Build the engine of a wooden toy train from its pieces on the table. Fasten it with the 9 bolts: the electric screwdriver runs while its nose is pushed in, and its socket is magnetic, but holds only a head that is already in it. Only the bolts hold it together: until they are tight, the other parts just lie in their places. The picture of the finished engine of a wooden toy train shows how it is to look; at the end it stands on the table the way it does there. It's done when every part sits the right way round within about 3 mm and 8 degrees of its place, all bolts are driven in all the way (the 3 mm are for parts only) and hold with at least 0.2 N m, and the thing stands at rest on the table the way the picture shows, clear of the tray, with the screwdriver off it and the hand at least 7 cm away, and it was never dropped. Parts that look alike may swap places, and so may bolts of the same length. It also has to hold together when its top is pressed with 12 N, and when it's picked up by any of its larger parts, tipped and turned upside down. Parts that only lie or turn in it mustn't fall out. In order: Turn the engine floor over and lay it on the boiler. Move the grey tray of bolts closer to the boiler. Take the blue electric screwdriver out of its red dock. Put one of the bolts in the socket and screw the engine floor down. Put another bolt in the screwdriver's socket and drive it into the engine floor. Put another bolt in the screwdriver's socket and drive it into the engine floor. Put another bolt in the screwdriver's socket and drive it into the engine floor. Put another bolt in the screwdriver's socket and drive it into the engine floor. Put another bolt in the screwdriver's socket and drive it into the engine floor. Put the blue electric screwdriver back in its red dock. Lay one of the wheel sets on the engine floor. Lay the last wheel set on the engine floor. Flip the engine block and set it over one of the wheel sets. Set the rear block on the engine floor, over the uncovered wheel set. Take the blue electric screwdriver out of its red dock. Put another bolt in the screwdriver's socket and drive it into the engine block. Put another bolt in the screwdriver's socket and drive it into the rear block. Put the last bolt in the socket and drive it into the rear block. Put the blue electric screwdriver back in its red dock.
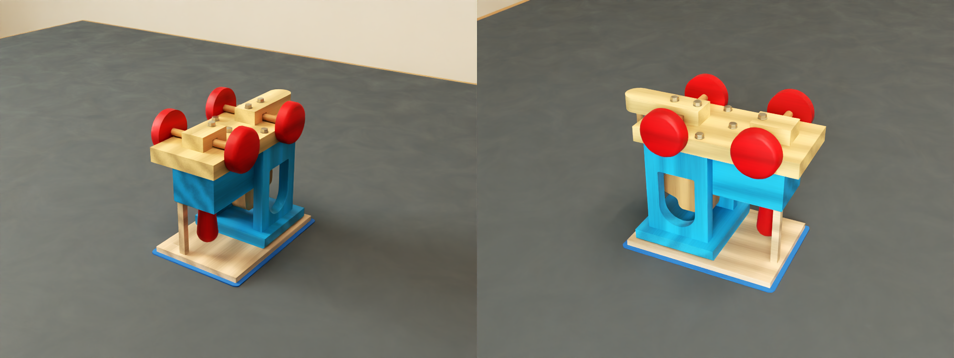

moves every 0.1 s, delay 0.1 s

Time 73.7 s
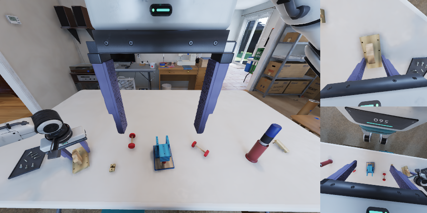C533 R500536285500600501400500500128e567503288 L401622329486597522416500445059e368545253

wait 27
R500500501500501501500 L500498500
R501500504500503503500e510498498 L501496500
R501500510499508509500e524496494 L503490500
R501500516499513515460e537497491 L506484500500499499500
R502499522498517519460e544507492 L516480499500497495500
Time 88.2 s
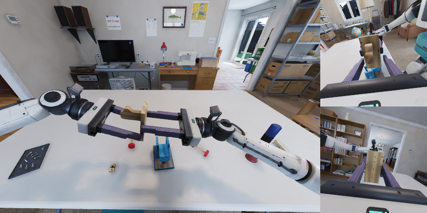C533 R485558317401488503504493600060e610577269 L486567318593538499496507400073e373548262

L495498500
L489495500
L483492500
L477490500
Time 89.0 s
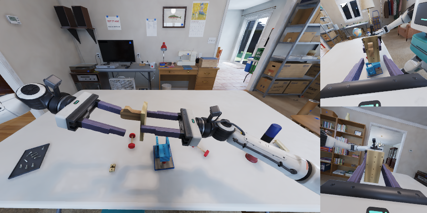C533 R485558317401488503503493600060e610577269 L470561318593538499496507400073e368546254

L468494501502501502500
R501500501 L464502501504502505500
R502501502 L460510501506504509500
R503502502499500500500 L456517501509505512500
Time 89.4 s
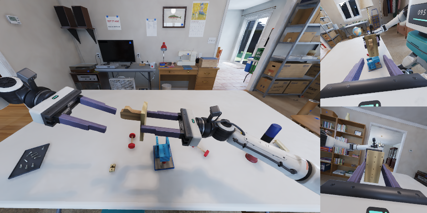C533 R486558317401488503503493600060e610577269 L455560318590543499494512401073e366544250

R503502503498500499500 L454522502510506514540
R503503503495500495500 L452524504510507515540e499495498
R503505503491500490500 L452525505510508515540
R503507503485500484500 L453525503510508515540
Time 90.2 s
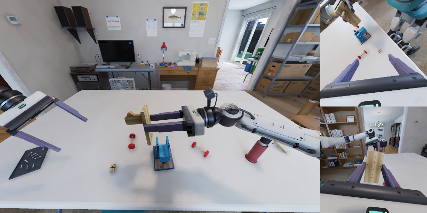C533 R488564320403526502509527596060e615546276 L414581321564577500462531413114e366544248

R507508503478510474500 L452525502507511516500
R508507504480512475500 L452524501506511516500
R508508504481513475500e474445506 L452523501506511516500
R508508504482515475500 L452522502506511515500e500497500
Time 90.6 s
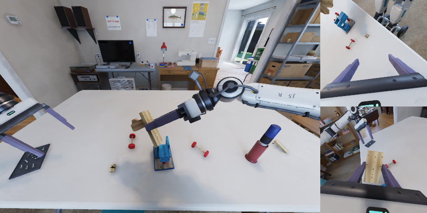C533 R491568322420560502537547580060e607521280 L392592322546589499442529424114e366544248

R509506503484516474500e464452504 L452522502505511515500
R510505503486518475500 L452522502504512516500e501498503
R510506504487519475500e455465501 L450522503503512516500
R509504504490520475500 L450521503503512515500e501499503
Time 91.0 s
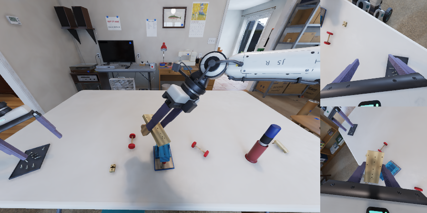C533 R495572323449586501572542555060e589503281 L371602322525597500424519438114e366546249

R509505502491521474500e448475499 L452523503502512515500
R509502503494520476500 L458519503502510513500e501499503
R509504502495519478500 L465517503501508510500
R508502503497515483500 L476510503501505507500
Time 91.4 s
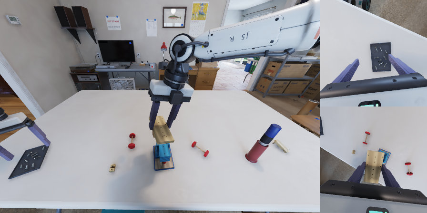C533 R500573325489599499597511521060e568493281 L349611324504600500412504453114e367545252

R507503503499510489500 L488507501501502504500
R506503503500505494500 L495502501
R504503502 L499500500
R502507502
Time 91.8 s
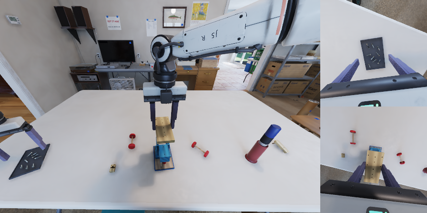C533 R502574326500600498599500511060e561492281 L346613324501600501411501455114e367545252

R502510502
R501512501
R500513500
R500510500
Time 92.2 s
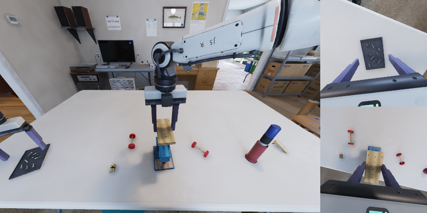C533 R503580327500600498599501511060e561494283 L346613324501600501411501455114e367545252

R501505500
hold
hold
hold
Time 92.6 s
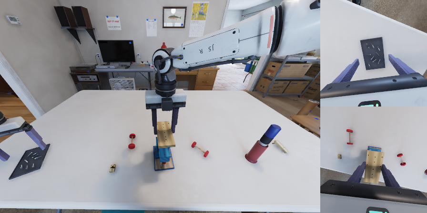C533 R503581327500600498599501511060e562495283 L346613324501600501411501455114e367545252

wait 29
R499501500
R499502500
R499505500
R499508500
R499513500
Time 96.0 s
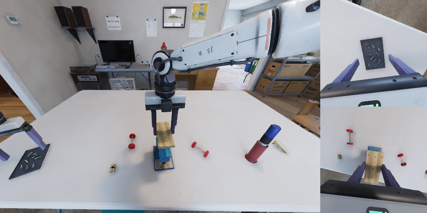C533 R503583327500600498599501511060e561495284 L346613324501600501411501455114e367545252

R499516500
R499518500
R500519500501500500500
R500519501
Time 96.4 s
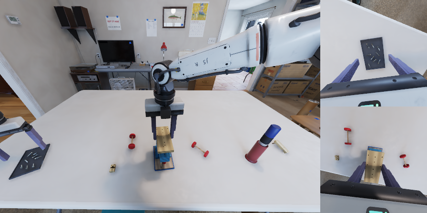C533 R502591327500600499599500511060e560498286 L346613324501600501411501455114e367545252

R500518500
R501515500
R500511500
R500507499
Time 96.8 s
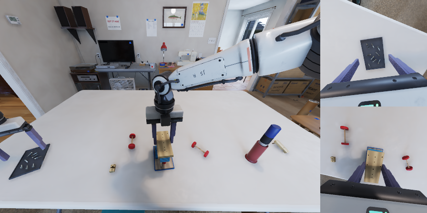C533 R502598327500600499599501511060e560501288 L346613324501600501411501455114e367545252

R500504499e497501498
hold
R500500500 L500500500
hold
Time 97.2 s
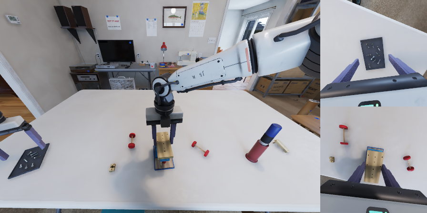C533 R502598327500600499599501511060e559500287 L346612324501600501411501455114e367545252

hold
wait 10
R500500499
R500501499
R500501499
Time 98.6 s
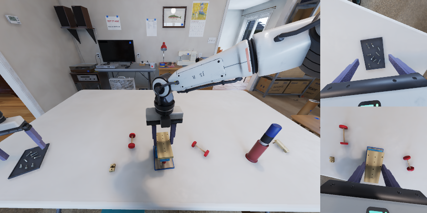C533 R502598326500600499599501511060e559500287 L346612324501600501411501455114e367545252

R500502499
R500502500
R500502500e504506504
hold
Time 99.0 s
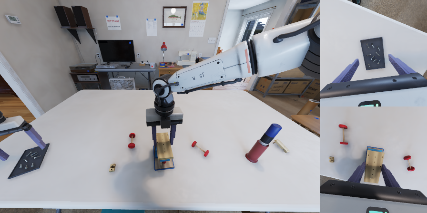C533 R503599326500600499599500511060e560501288 L346612324501600501411501455114e367545252

hold
Re503503502
hold
hold
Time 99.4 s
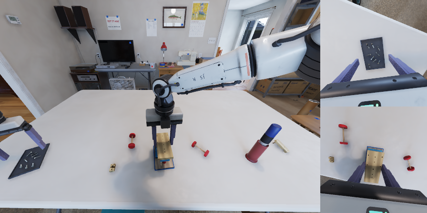C533 R503599326500600499599500511060e561503289 L346612324501600501411501455114e367545252

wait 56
R500501500500500500514
hold
hold
R500500501
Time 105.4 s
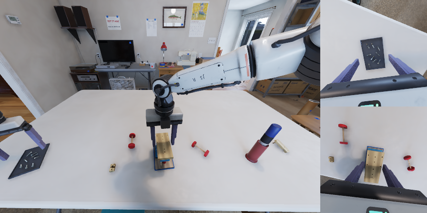C533 R503599326500600499599500511074e561503289 L346612324501600501411501455114e367545252

hold
R499498500
R499495500
R500489501
R501483501
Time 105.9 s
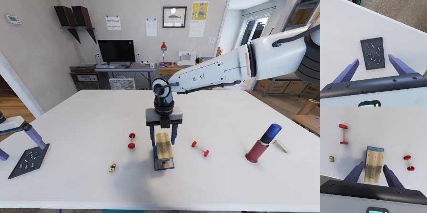C533 R502598326500600499599500511074e561502288 L346612324501600501411501455114e367545252

R504477501
R509472500500502500500
R516467499500503500500
R522465499500504500500
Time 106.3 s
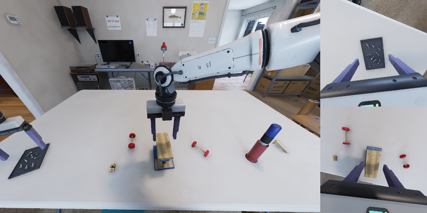C533 R505587326500600499600501510074e566497284 L346612324501600501411501455114e367545252

R528465499500505500500
R532465499499505500478
R533464499499506500500e522486482
R534467499500506500500
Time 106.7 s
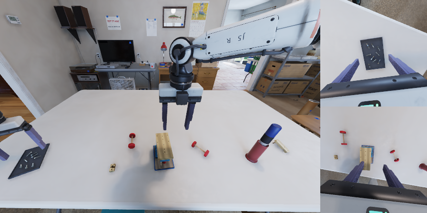C533 R518571326499600499600501502074e577490277 L346612324501600501411501455114e367545252

R537474498500506499500
R541483499499506499500
R545492500499506499500e534508490
R547498499500505499500
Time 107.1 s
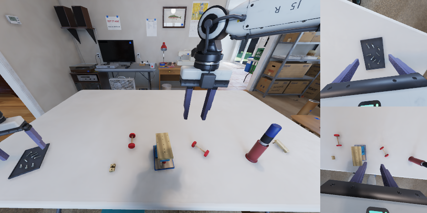C533 R535561326499600499600501493052e590490271 L346612324501600501411501455114e367545252

R548500499500505499500e536515490
R548500499500506499500
R549501499499506500500
R549500499500506500500e529515486
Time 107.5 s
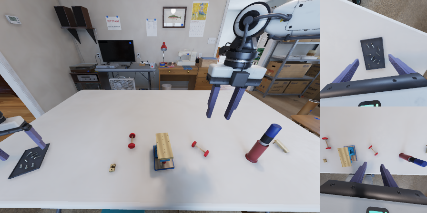C533 R556561325499600499599501484052e605496265 L346612324501600501411501455114e367545252

R549500499500506499500e528519487
R549500498500506499500
R549500499500506499500
R549500499500506499500
